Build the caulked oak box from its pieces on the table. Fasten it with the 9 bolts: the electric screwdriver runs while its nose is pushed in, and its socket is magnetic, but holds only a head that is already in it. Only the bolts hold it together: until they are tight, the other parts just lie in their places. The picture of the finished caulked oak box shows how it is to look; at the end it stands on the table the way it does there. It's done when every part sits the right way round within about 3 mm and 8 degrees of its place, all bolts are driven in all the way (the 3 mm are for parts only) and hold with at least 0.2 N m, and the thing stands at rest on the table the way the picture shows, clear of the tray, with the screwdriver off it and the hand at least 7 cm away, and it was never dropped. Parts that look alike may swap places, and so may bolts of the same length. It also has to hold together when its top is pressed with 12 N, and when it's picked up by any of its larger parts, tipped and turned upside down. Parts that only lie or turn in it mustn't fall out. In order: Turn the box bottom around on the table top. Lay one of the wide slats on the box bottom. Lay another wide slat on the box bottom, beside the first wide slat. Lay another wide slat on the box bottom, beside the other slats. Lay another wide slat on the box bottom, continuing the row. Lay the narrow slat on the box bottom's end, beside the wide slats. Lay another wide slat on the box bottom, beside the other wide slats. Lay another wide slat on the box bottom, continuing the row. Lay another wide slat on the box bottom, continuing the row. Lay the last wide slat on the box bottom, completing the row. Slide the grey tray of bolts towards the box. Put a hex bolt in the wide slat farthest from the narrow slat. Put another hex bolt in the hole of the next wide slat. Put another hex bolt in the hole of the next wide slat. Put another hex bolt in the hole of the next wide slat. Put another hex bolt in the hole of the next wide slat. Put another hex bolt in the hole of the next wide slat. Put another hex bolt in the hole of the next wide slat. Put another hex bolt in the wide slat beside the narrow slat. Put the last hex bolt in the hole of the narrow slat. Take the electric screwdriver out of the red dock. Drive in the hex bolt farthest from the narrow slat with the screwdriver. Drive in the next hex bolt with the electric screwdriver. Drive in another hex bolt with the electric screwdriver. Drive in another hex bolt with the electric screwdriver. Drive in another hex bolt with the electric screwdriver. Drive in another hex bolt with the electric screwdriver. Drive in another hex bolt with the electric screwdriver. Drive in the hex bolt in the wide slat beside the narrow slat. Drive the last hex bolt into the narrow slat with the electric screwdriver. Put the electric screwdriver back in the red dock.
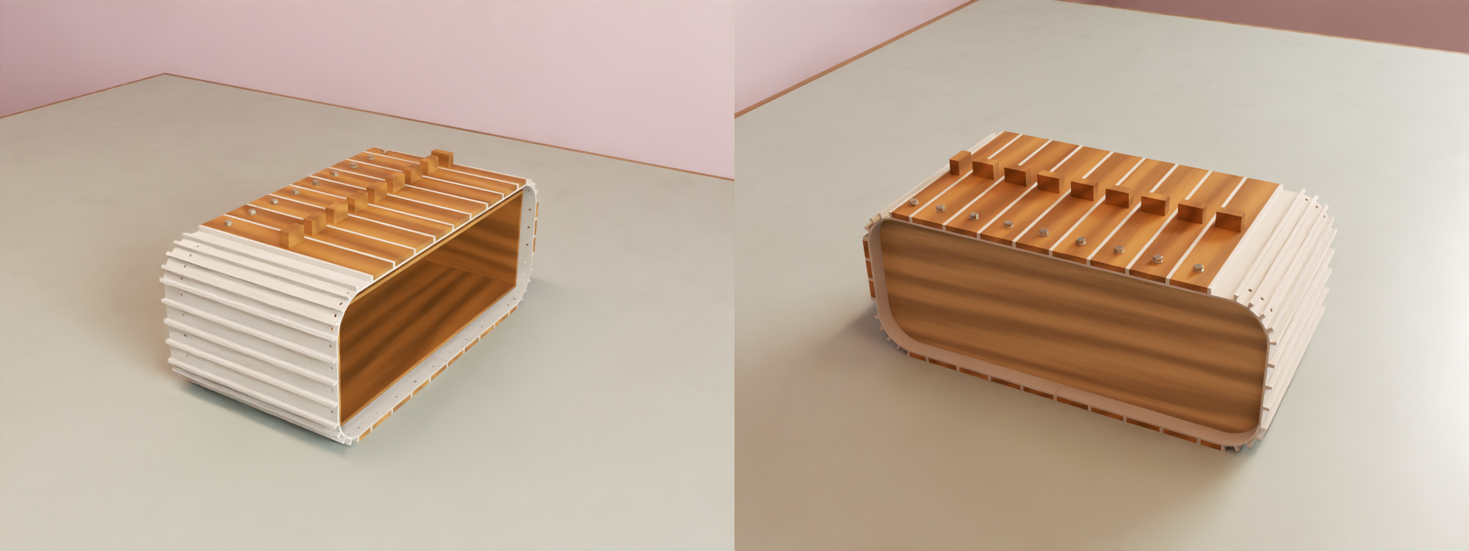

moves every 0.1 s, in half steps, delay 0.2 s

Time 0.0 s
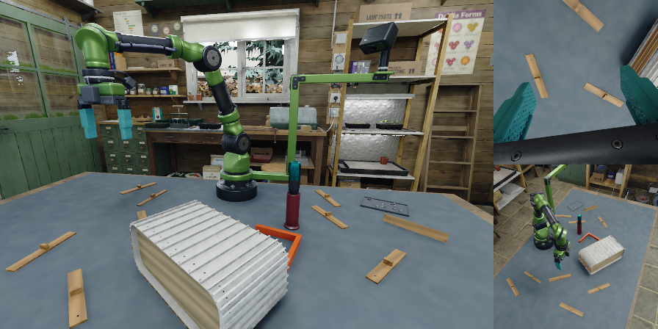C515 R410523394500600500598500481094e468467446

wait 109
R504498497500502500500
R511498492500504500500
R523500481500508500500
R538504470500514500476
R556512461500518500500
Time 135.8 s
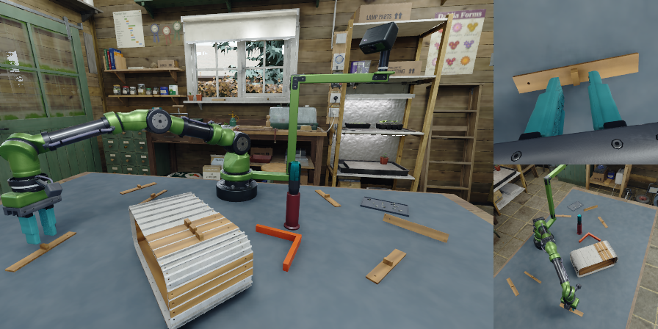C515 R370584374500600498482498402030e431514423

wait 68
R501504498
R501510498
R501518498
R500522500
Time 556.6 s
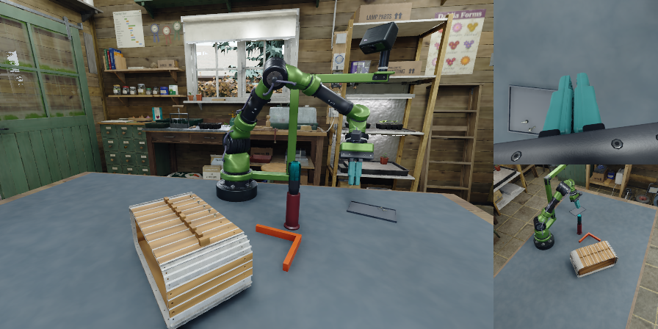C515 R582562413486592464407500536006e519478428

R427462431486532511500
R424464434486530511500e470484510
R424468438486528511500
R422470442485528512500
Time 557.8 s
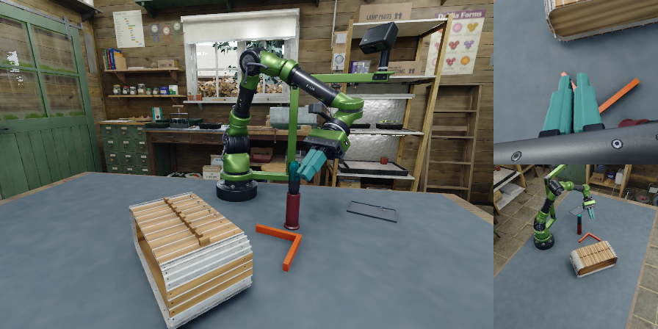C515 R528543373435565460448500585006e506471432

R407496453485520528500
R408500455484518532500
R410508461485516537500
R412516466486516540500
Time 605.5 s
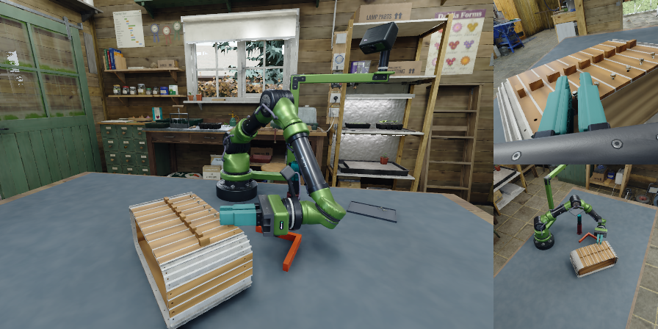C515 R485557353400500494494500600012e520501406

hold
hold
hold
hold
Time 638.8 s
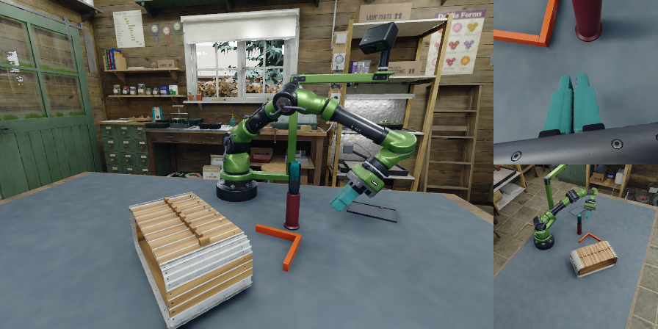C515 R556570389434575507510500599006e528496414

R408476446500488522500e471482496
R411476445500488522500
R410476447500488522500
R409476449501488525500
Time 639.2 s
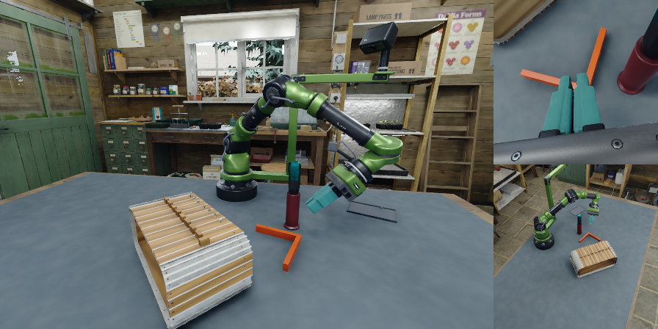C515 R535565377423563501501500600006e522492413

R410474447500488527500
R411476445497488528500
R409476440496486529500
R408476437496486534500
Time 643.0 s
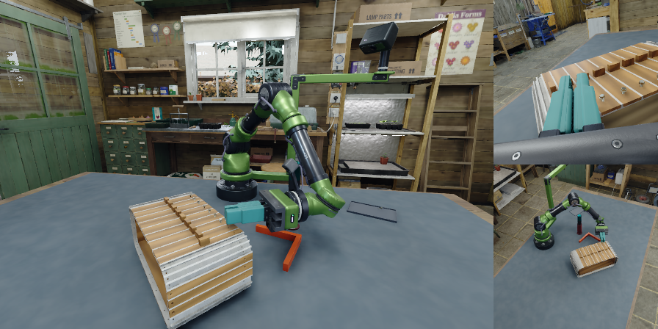C515 R489554347404500473473500596006e519496409

hold
hold
hold
hold
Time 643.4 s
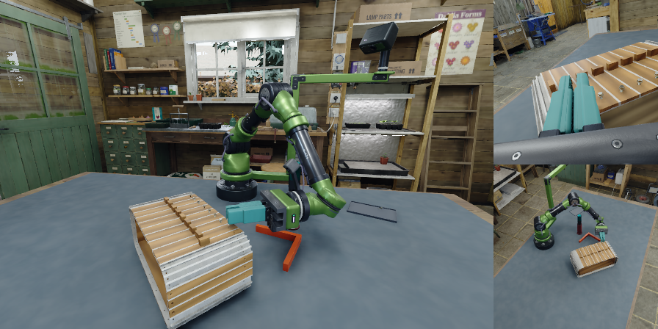C515 R489554347404500473473500596006e520497409

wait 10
R500502500499500502500
R502504501495500504500
R502504501494500504500
R502506501
R502506501
R502506501
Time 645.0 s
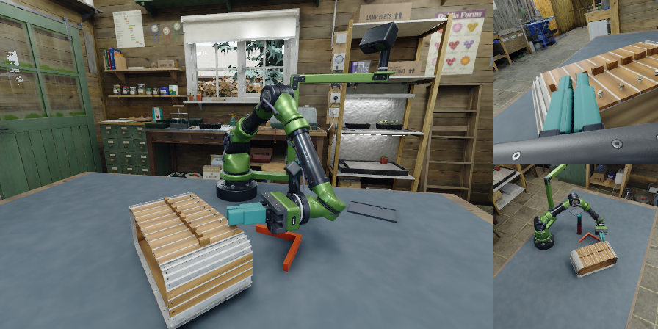C515 R490555347404497473473503596006e521498408

hold
R501502498
R502502496
R504502497
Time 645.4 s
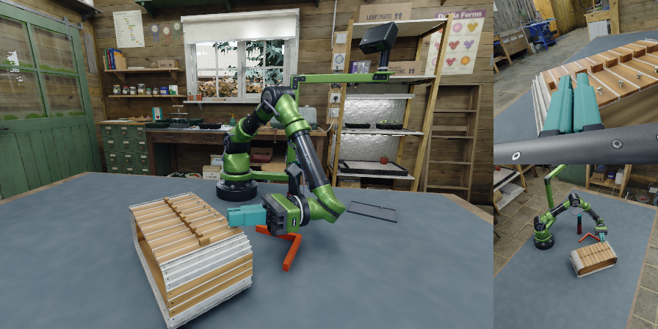C515 R490555348404497474473503596006e521499408

R504504502
R502504505
R499504506
hold
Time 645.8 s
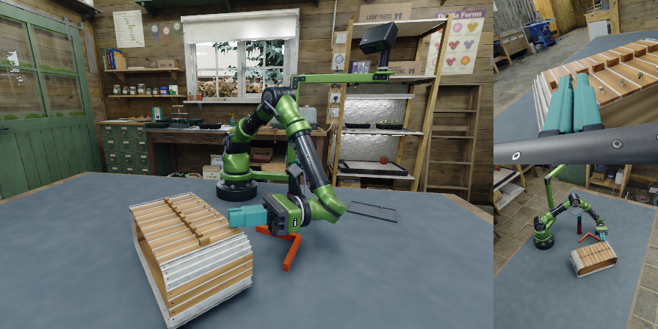C515 R490555347404497473473503596006e522499408

R496504503
R493504501
R494504499
R495504497
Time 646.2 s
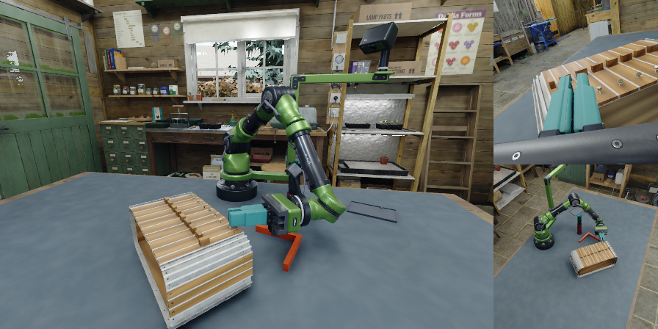C515 R490555348404497473473503596006e521499408

R497504496
R500504496
R501504498
R501504503
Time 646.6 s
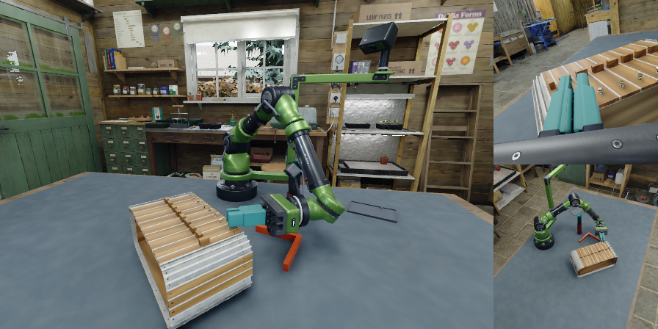C515 R490555347404497474473503596006e521499408

R503504504
hold
hold
hold
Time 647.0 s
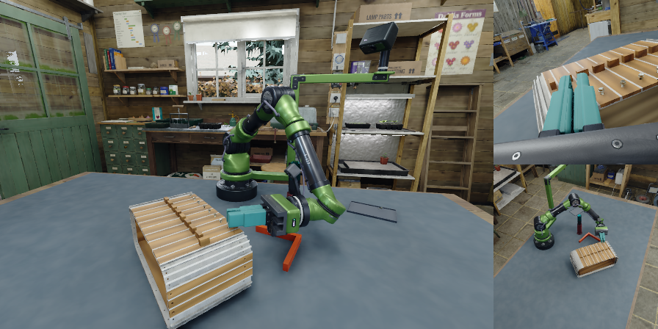C515 R490555347404497473473503596006e521499408

hold
hold
hold
R499500502
R499496502
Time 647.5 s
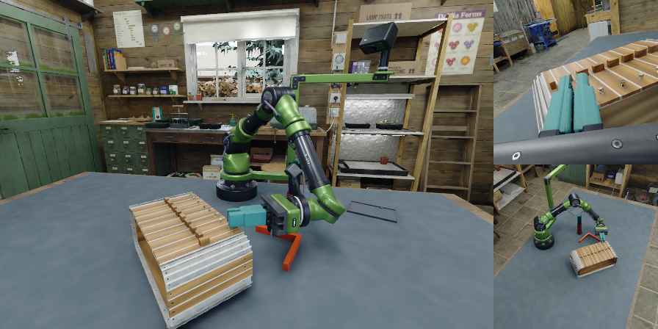C515 R490555347404497473473503596006e521499408

R499496502
R497500501
hold
hold
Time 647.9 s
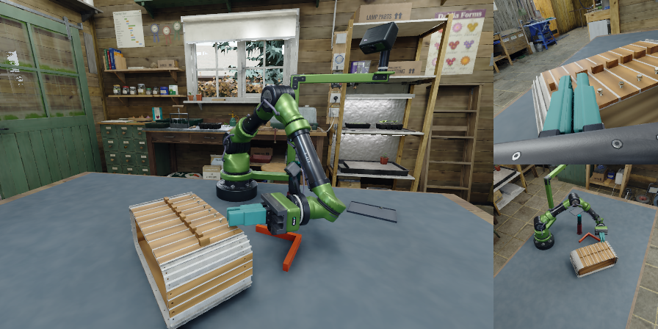C515 R490555347404498473473502596006e521498408

R500502500
R499504502
R500504500
R500506500
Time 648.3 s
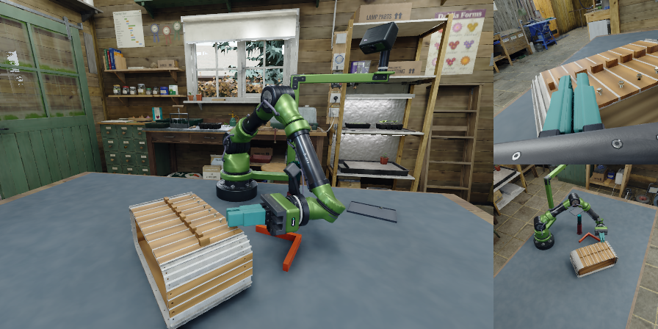C515 R490555347404497473473503596006e521498408

hold
hold
hold
hold
hold
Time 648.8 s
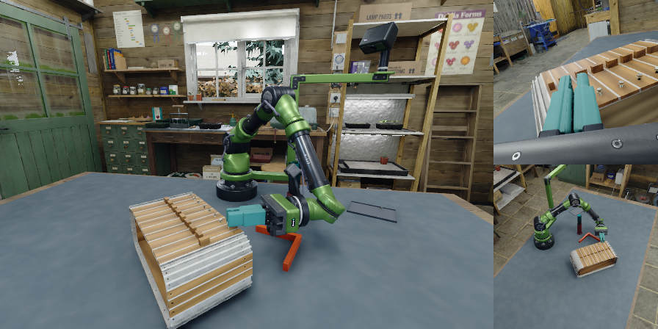C515 R490555347404497474473503596006e521499408

hold
R500502500
R500498500
R500496500498500499500
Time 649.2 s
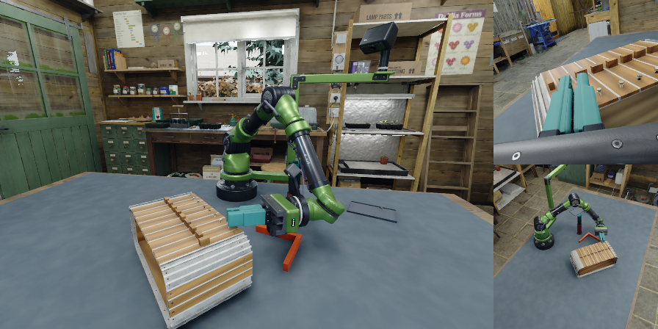C515 R490555347404497473473503596006e521499408

R497496501493500501500e496504495
R499500502492500503500
hold
R500502500
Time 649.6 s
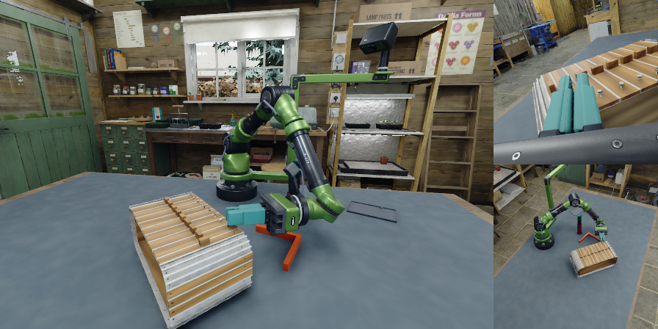C515 R489555348404496474473506596006e521499408

R500504500
R500504500
R500504500
hold
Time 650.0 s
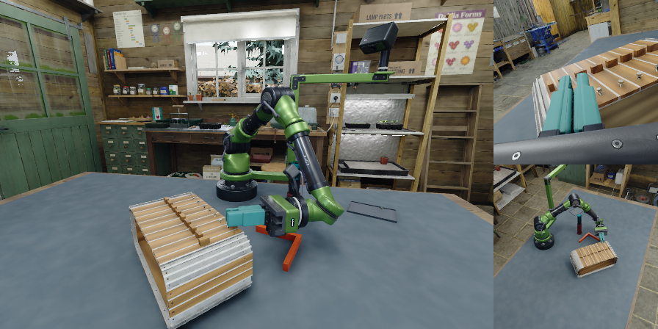C515 R489556348404495474473506596006e521499408

hold
hold
hold
hold
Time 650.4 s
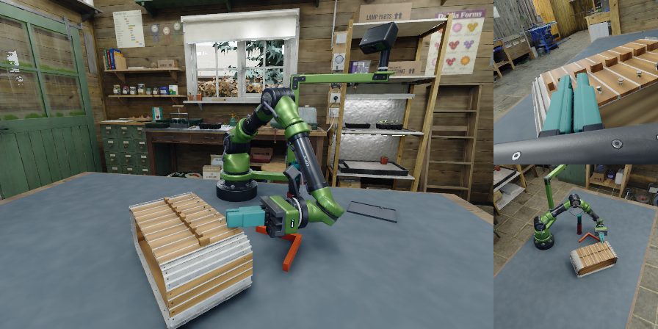C515 R489556348404495474473506596006e521500407

hold
hold
R501502498505500498500
R501504498508500497500
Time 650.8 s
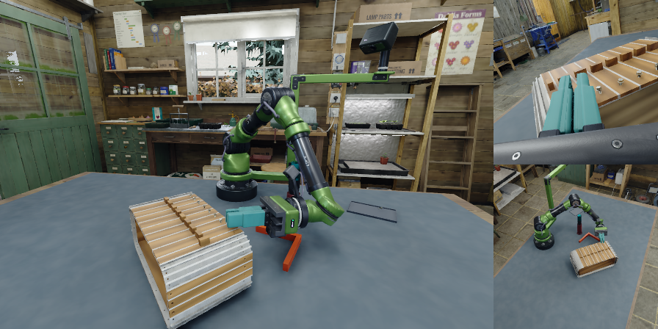C515 R489556348404495474473506596006e521499407

R499504497509500496500
R499504497509500496514
R500502500504500497506
R500500500
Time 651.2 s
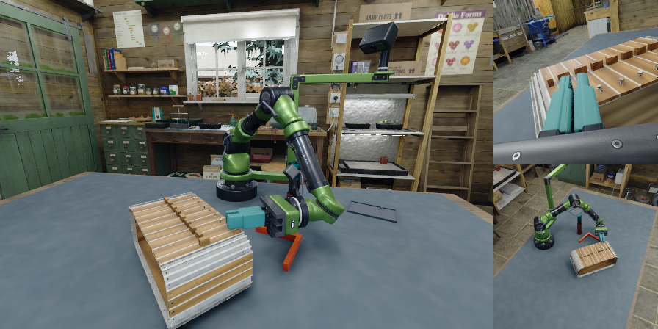C515 R489557347404500473473500596006e520499407

hold
hold
hold
hold
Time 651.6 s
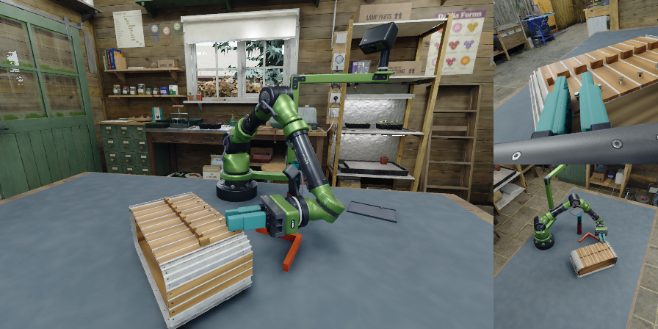C515 R489557347404500473473501596012e520499407

hold
hold
hold
hold
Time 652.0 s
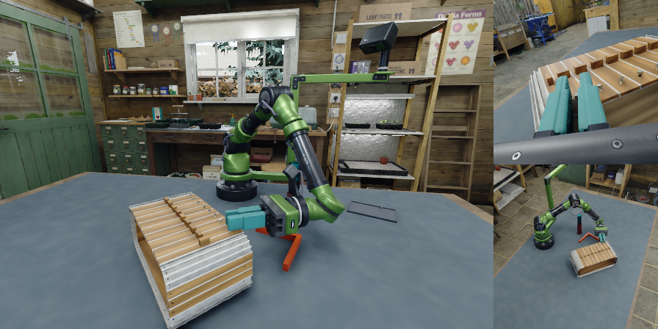C515 R489557347404500473473501596012e520499407

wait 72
R500496500
R504490502501500498500
R509484505503500495500
R521484511504498488500
R539490520506496480500
R555496528509494473500
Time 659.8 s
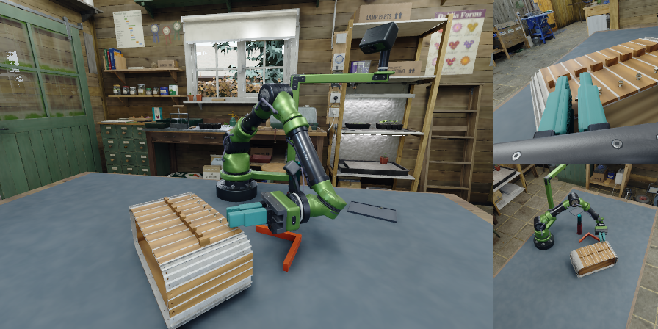C515 R491554348404503473473500596012e519495410

R567506536510494467500
R577514544510494467512e487472520
R583518549509496469500
R585518553510496471500
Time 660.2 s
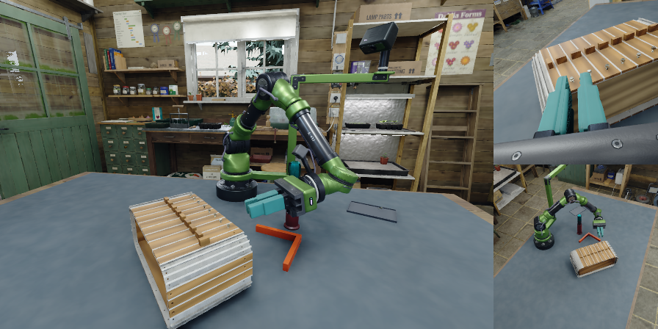C515 R504555355408526470469500595012e517487415

R587520554511494474500
R585520553510496476500
R584522552507496477500
R582522551509496478500e513506502
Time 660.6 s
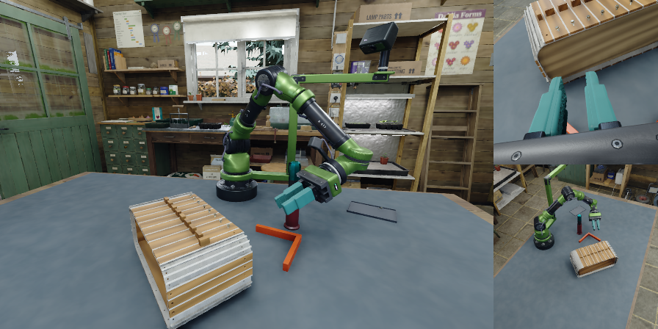C515 R523559367417547469465500594024e519485419

R579520552509496478500
R580520554508496480500
R584520556508496480500
R585520557508496480500
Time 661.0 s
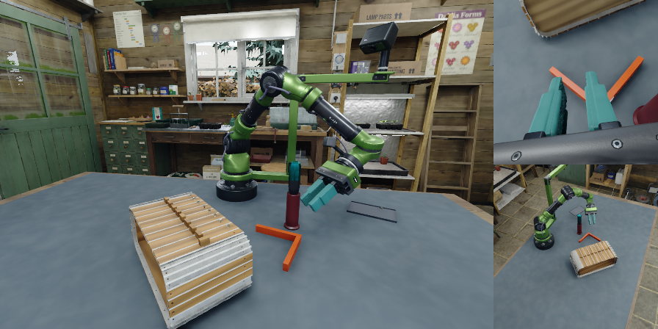C515 R541563379428562470462500592024e523486420

R584520556508496480500
R584522556511496479500e524522497
R585524557511496479500
R586522555508496480500
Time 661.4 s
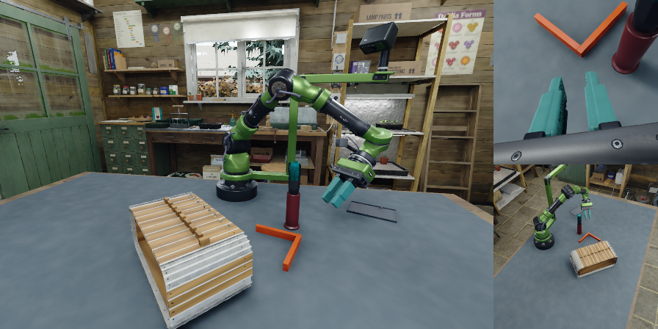C515 R561568391439574472459500591024e529490420

R583520554509496478500
R581520553512496477500
R583522554512494477500e526530498
R585524557512494477500
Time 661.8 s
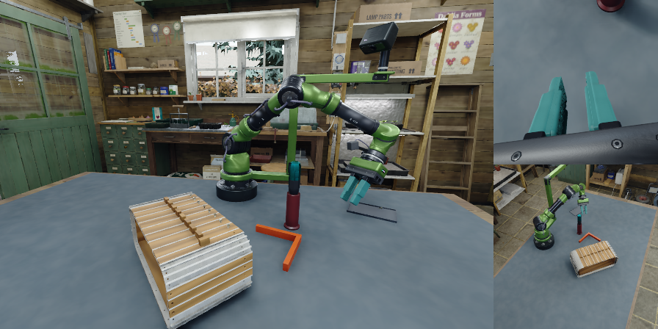C515 R579572404453585477456500590024e535495421

R587528558514494473500
R587528558515494470500
R583528554516492468500
R572528548518492469500
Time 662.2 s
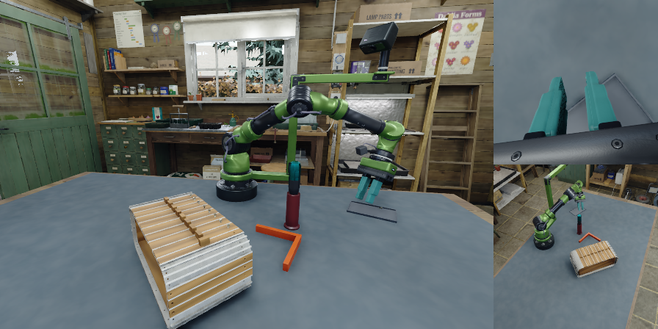C515 R599578417471594484452500588024e542502422

R558526541518492469500e495530475
R542520528515494474500
R526512515509496482500
R512506506505498489500
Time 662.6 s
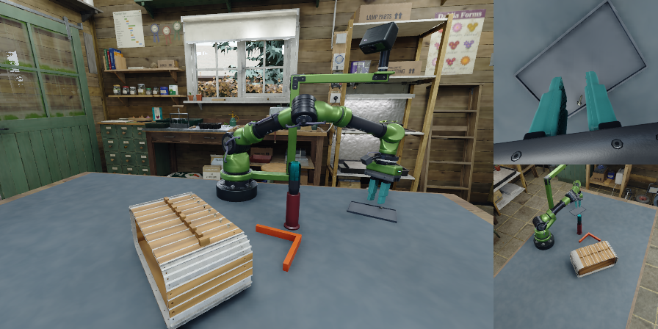C515 R613584427494600496447500585024e542508418

R504504502
R500502500
hold
hold
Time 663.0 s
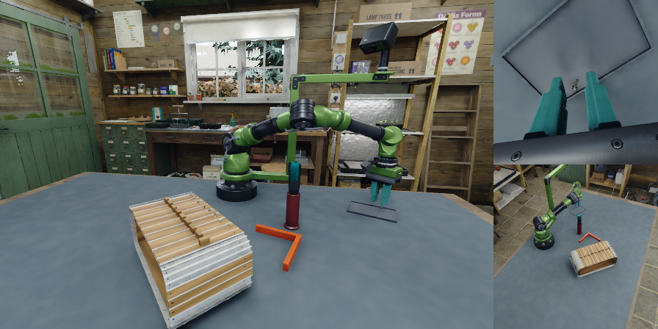C515 R616585429500600500446500584024e541509416

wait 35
R500500500500500500488
R500502500
R499504497
R498508495
R498510495
R499510497
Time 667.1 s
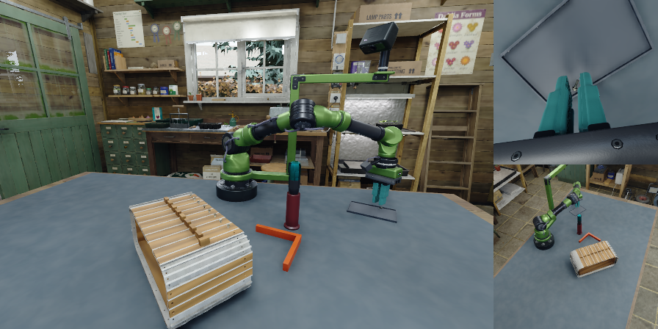C515 R616586428500600500446500584012e541510416

R499510497
R497510496
R496510498
R498512499
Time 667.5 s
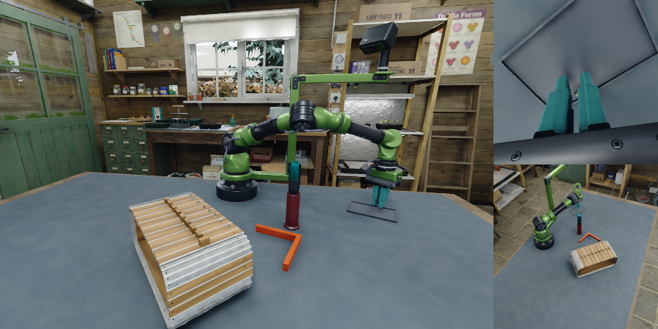C515 R615588427500600500446500584012e541511415

R503510499
R503510499
R500510500
R500508500
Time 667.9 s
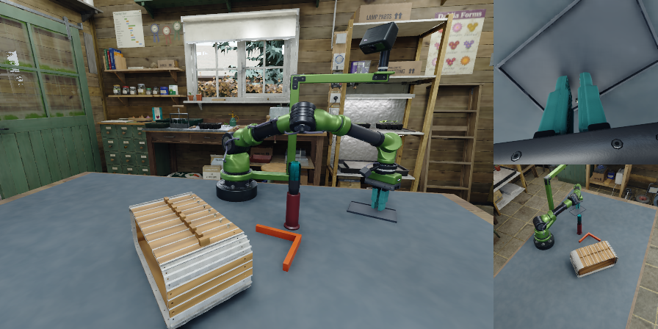C515 R615590427500600500446500584012e542512415

R502504501
hold
R502504501
R502504501501502498488
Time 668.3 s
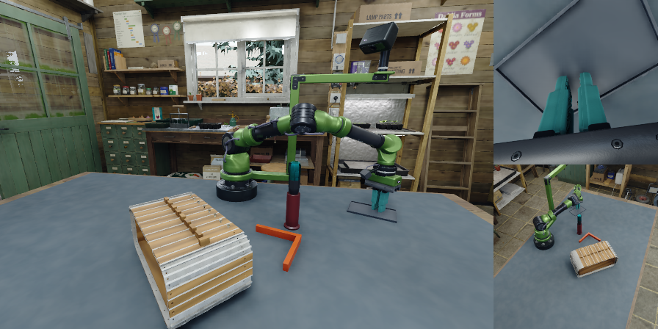C515 R615592427500600500446500584012e542512415

hold
R500504500500500500500
R500504500
hold
